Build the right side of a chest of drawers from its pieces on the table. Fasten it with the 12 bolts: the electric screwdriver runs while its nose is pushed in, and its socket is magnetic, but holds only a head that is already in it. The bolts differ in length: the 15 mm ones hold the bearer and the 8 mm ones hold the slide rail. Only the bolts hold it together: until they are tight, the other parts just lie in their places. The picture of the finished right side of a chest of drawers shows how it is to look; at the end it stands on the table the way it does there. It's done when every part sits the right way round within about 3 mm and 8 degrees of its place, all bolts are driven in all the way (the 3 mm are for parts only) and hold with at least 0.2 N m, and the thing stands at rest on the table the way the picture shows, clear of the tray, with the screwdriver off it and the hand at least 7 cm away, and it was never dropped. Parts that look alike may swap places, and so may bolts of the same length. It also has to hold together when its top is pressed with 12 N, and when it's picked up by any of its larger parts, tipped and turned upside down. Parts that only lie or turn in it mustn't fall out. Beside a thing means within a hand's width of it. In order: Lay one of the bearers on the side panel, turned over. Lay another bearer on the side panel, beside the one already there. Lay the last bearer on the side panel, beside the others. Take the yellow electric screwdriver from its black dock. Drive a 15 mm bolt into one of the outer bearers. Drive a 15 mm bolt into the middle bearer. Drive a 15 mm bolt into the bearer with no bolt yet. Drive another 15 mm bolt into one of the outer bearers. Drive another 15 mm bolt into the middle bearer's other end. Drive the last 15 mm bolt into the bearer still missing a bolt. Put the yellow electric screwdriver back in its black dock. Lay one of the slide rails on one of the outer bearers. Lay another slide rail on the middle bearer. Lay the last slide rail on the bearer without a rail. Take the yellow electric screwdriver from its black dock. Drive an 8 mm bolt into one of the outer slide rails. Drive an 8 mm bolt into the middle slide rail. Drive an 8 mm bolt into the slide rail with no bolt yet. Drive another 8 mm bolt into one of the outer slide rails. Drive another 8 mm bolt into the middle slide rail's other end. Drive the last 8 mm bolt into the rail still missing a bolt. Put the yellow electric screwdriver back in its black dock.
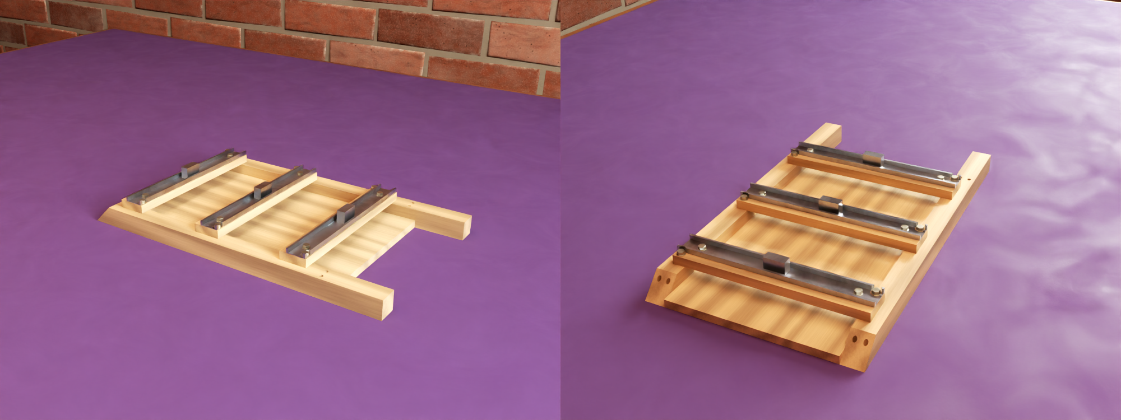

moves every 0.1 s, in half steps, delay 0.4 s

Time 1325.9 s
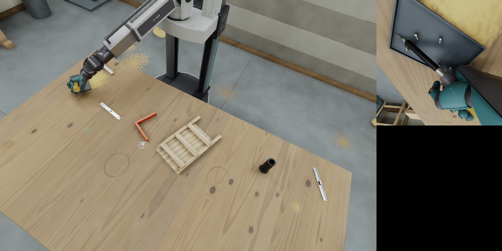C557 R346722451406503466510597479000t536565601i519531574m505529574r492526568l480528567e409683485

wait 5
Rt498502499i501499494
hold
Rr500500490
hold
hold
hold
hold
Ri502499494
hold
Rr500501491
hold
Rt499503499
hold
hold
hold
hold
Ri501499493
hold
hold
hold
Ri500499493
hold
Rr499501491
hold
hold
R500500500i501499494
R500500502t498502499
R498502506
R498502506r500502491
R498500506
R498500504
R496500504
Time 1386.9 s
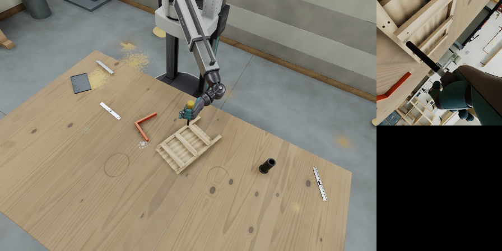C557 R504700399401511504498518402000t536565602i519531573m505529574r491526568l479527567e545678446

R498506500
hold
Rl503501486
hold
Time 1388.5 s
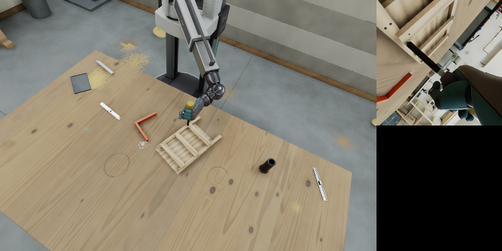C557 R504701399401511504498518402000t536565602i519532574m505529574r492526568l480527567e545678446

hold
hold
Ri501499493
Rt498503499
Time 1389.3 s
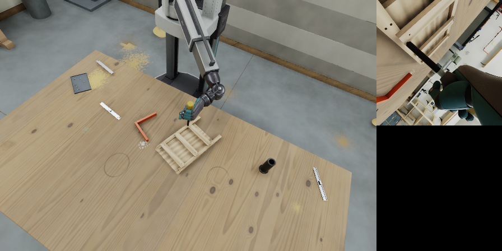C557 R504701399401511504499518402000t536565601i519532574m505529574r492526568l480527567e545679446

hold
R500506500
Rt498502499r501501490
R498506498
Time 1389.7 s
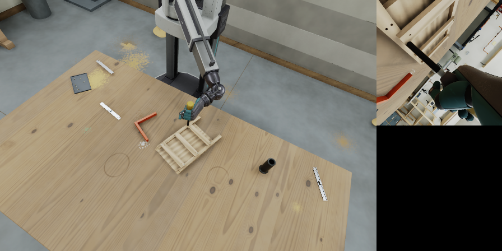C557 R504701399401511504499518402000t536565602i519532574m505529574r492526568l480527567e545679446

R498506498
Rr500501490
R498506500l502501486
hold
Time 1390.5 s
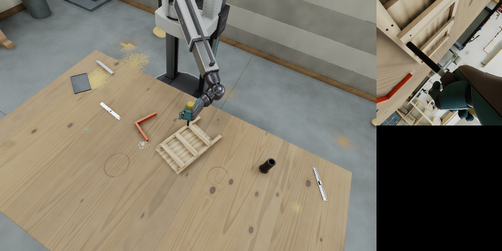C557 R504702399401511504499518402000t536565602i519531574m505529574r492526568l479527567e545679446

hold
Rt498503498
hold
hold
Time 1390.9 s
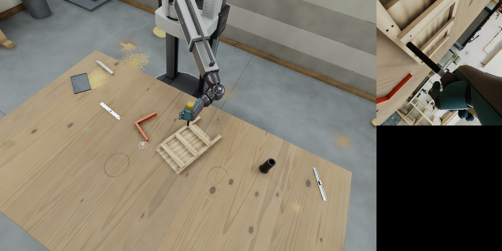C557 R504702399401512503499518402000t536565602i519531574m505529574r492526568l479528567e545679446

hold
Rl503501485
Ri500499493
hold
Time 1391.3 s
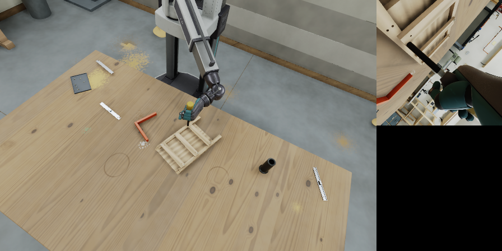C557 R504702399401512504499518402000t536565602i519531574m505529574r492526568l479528567e545679446

hold
R500498498t499503499
R498492498i501499493
R491496490510500493500
R483506481519500483500
R476512475525502478500
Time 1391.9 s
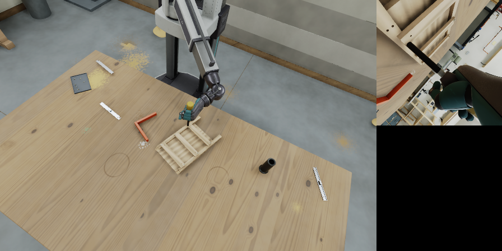C557 R504702399401512504499518402000t536565602i519531574m505529574r492526568l479528567e545679446

R474516475525502476500
R476520475525500474500
R477522477525500476500
R483510483515500485500i502499493
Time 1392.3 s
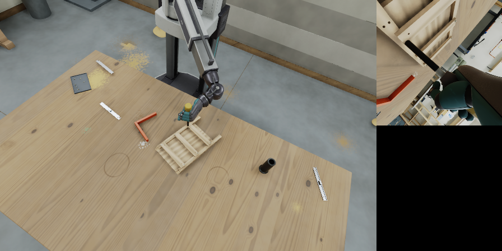C557 R502703396402520506500530405000t536565602i519531573m505529574r492526568l480528567e542673441

R489498491506500494500
R494488494t498504498
R494484494
hold
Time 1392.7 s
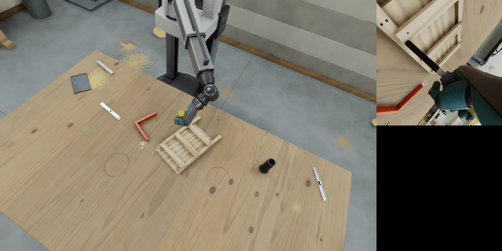C557 R498706392406534510506545411000t536565602i519531573m505529574r492526568l480528567e535668433

R496496500498500500500t498503498
Rr500500489
R498498500
hold
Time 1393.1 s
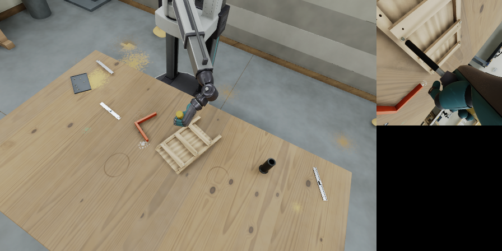C557 R497704391406534510506545411000t536566602i519531573m505529574r492526568l480528567e534666432

Ri501499494
hold
hold
hold
Rr500501490
Rt498502499
Ri500499493
hold
Rl503501484
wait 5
Rr500502490
Ri501499494
Rl502500485
hold
hold
hold
hold
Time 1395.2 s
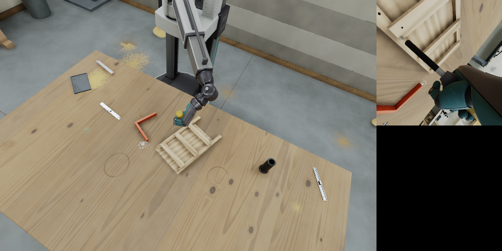C557 R497704391406533510506544411000t536565602i519532574m505529574r492526568l480528567e534666433

hold
Rl503501485
hold
hold
Rt498502500
hold
Ri502500494
Rt498502499
hold
Rt498502498
hold
Ri501499493
hold
hold
hold
hold
hold
Rr500501489
hold
hold
hold
Rt499502499i500499493
hold
Rl502501485
hold
hold
hold
hold
hold
Rt498503499i501499494
hold
hold
hold
hold
hold
Rr499502489
hold
hold
hold
hold
hold
hold
Rr500502489
hold
Rt498502499l503501485
hold
hold
hold
hold
Ri502499494
hold
Rr500501490
hold
hold
hold
Ri501499494
Rl502501486
hold
hold
hold
Rr501502489
Ri500499493
hold
hold
hold
hold
Rr500501490
hold
hold
Rt498503498
Ri501499494r499501489
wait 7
Rr500502490
Rt499502499
Ri502499493
hold
Rl503501485
hold
Rr500501489
hold
R498490498i501499493
R498476496
R496466496
R496464496
R498472496i500499493
Rl502501486
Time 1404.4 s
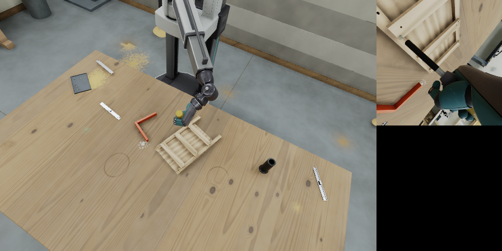C557 R497702391406533510506544411000t536565601i519531574m505529574r492526568l480528567e534664432

hold
hold
R498498500
Rt498502499r501501489
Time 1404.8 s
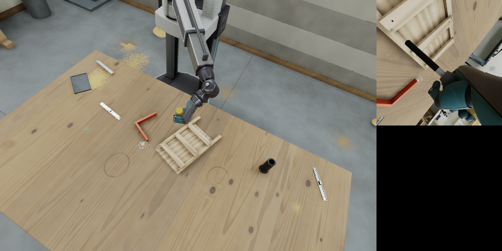C557 R497697390406534510506544411000t536565601i519531573m505529574r492526568l480528567e534660432

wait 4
Rr500501489
Ri501499494
hold
hold
B500503500
B500512500
B500526500
Rr499501489 B501538500
B501546500
B501549500
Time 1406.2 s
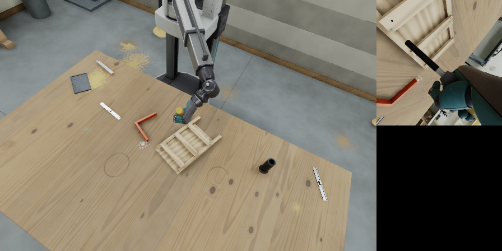C557 R497697390406534510506544411000t536565601i519531574m505529574r492526568l480528567e536660431

Rt498503499 B500547500
B500539500
B500527500
hold
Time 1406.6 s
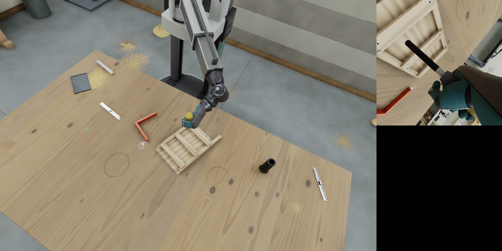C557 R512697381406534510506544411000t536565601i519531574m505529574r491526568l480528567e551660422

Rr500501490
hold
hold
hold
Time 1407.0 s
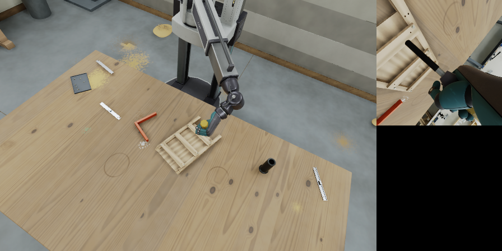C557 R524697374406533510506545411000t536565602i519531574m505529574r491526568l480528567e561660416

hold
hold
R496498500
Rt497502499r501502489
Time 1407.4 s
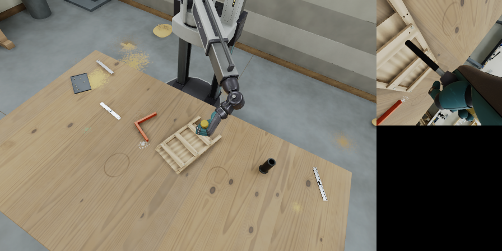C557 R524697374406534510506544411000t536565602i519531574m505529574r491526568l480528567e561660416

hold
hold
hold
hold
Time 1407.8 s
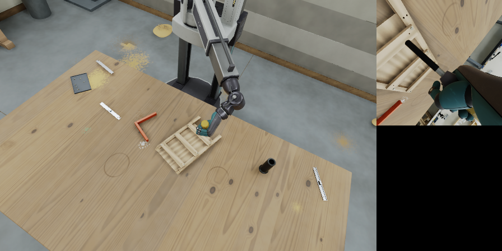C557 R524697374406533510506544411000t536565602i519531574m505529574r491526568l480528567e561660416

Rl503501485
Rt498503499
R506496496498498498500r500501490
R529490486496488500500
R555484475492480500500
R572478466490474501500r499501489
R580474459488470501500t499503498
R590472457486468501500
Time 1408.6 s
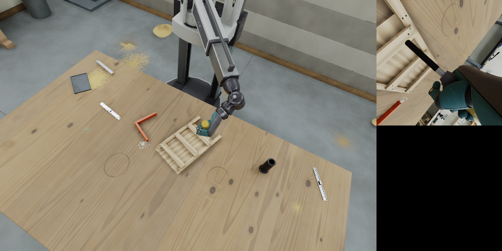C557 R526696373406533506509543410000t535565602i519531574m505529574r492526568l480528567e563660417

R594472456486466501500l502501486
R594474456486464501500
R592474456486464503500
R592476458486464503500
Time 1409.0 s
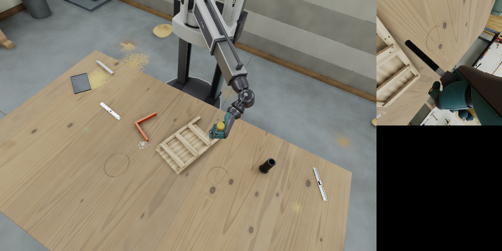C557 R543691364406531485527536411000t536565602i519531574m505529574r491526568l480528567e573658418

R594476458486464501500
R593476454486464501500i502500494r500501490
R593474450486464501500
R595474448486464501500
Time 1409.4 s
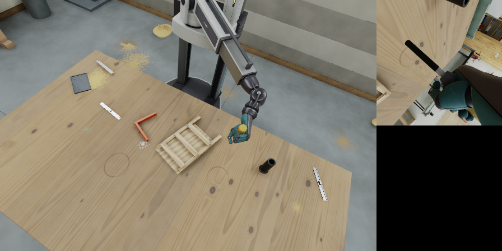C557 R564686354413526459548529417000t536565602i519531574m505529574r491526568l480527567e584657419

R593474450486464501500
R589478451488466501500
R577482455488468501500i501499493
R566488462490472501500r501502490
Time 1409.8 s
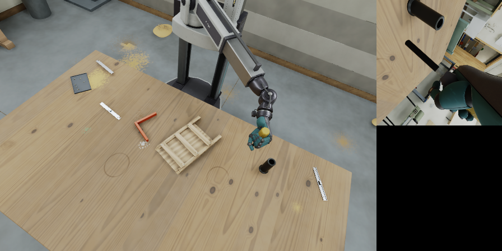C557 R585681343425520437566522428000t536565602i520532574m505529574r491526568l480528567e592657416

R550498471492476500500
R533512482494484500500
R515520491496490500500
R506516498i500499493
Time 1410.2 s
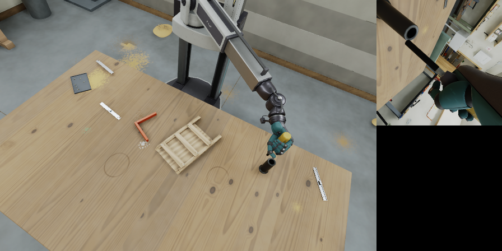C557 R603677333440513421580518443000t536565602i519532574m505529574r492526568l480528567e598658410

Rr500501489
hold
hold
Rt498502498
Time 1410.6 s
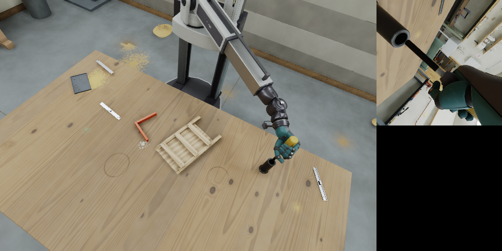C557 R608680331447509416584517449000t536565602i519532574m505529574r492526568l480528567e600663408

R496498500502500500500r499501489
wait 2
R498498498502500498500
Rt498502500
R498498500
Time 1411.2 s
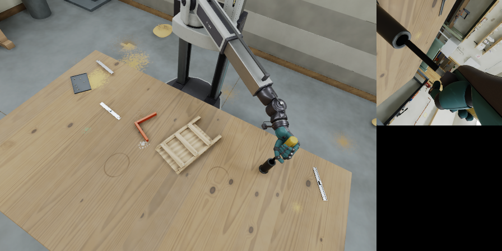C557 R608680331447509416584517449000t536566601i519532573m505529574r492526568l480528567e599662409

Ri501499494l503501485
hold
Rr500501490
hold
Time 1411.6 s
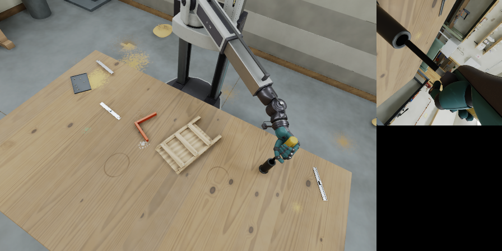C557 R608680331447510416584517449000t536565602i519531574m505529574r491526568l480528567e599662408

hold
hold
hold
Rl502501486
Rr501501489
hold
hold
hold
hold
hold
Rr500501490
hold
hold
Ri502499494
hold
hold
hold
hold
Rr499501489
hold
Ri501499493
hold
Rt498503498
hold
hold
Rr500502490
hold
Ri500499493
hold
Rl503501485
hold
hold
Rr500501489
Rt499502499
hold
Ri501499494
Rl502501486
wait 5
Rt498502500
Rr501501490
hold
hold
hold
Rt498503498
hold
Rr500501489
Ri502499494
hold
hold
hold
hold
Ri501499494r499501489
hold
hold
hold
hold
R496500496
R494504494
R494504494i500499493
R496504496r500502490
R498504496l503501486
R498504498
R498504500
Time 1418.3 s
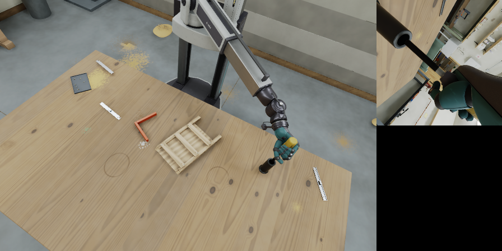C557 R607681330447510416584517449000t536565602i519531574m505529574r491526568l480528567e599663408

R496502500
hold
hold
Rr501501489
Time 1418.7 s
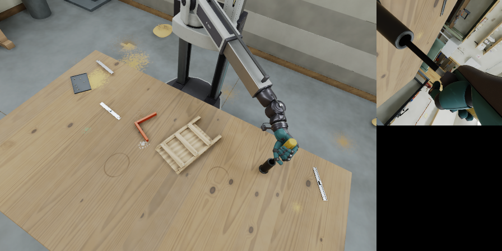C557 R607682330447510416584517449000t536565602i519531573m505529574r491526568l480528567e599664407

Rt498503498
Ri501500494
hold
Rl502501486
Rr500501489
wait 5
Ri502499494r499501489
R498502500
R498506500
R498510500t498502499
R498510500
R498510500
R498510500i501499493
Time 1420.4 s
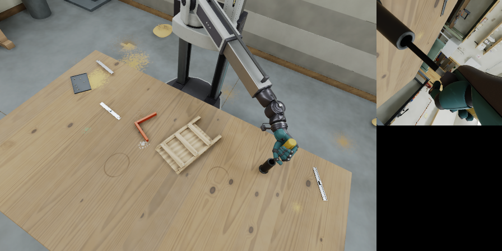C557 R607683330447510416584517449000t536566601i519532574m505529574r491526568l480528567e599665407

R498510498
R498508498r500502489
R498508500
R498508500
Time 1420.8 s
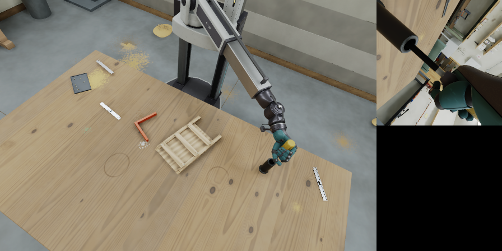C557 R607685330447510416584517449000t536565601i519532574m505529574r491526568l480528567e599667407

R496510500
R496510500
R496510500
R498510500i500499493r500501489
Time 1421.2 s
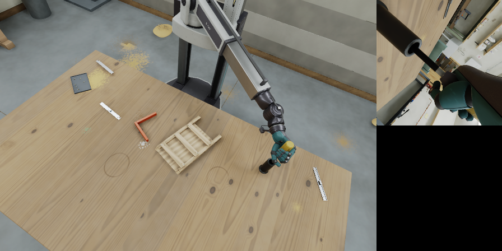C557 R607687330447510416584517449000t536565601i519532574m505529574r491526568l480528567e599669407

R498512500
R498512502
R498510502
R498508500t499502499
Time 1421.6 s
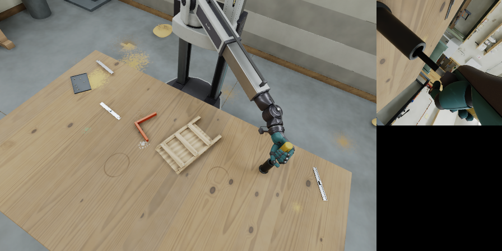C557 R607690330447510416584517449000t536565601i519532574m505529574r492526568l480528567e599671407

R496508500
R496508500
R498508500i501499494
R498510498
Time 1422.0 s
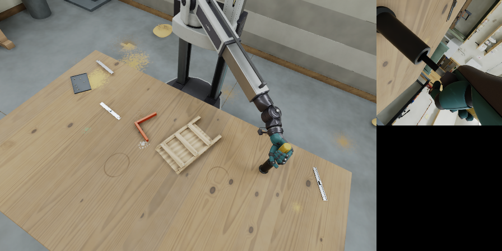C557 R607692330447510416584517449000t536566601i519532573m505529574r492526568l480528567e599673407

R498512498
R498512498
R498510498r501502489
R496510500
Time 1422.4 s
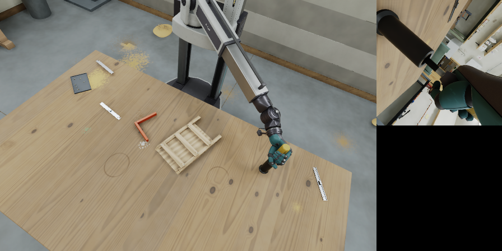C557 R607694330447510416584517449000t536565601i519532573m505529574r492526568l480528567e599675407

R496510500
R498508500
R498508500
R498510500
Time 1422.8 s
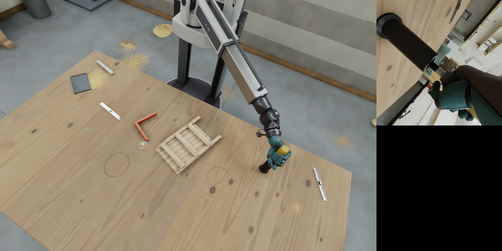C557 R607697330447510416584517449000t536565601i519531573m505529574r492526568l480528567e599678407

R498510500r500501489
R496510500
R496510500
R496510500i502499494
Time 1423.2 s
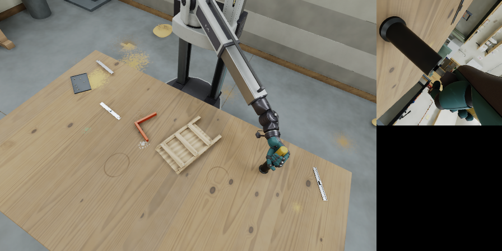C557 R607700330447510416584517449000t536565601i519531573m505529574r492526568l480528567e599680407

R496510500r499501489
R496512500
R496510500
R498510500
